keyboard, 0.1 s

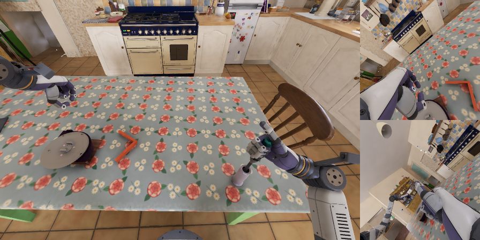R 190 334 200, -95 -14 -26, -24 -15 96, 0, tips 67 94 80, 22 38 66, 5 36 63, -11 33 61, -27 33 63. L -390 320 380, -1 100 0, 0 0 -100, 4, tips 17 -33 106, 18 -61 108, 6 -43 74, -10 -40 66, -21 -39 59. Base. Camera 1371, 0 73 68, 100 0 0

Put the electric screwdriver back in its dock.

R> f12
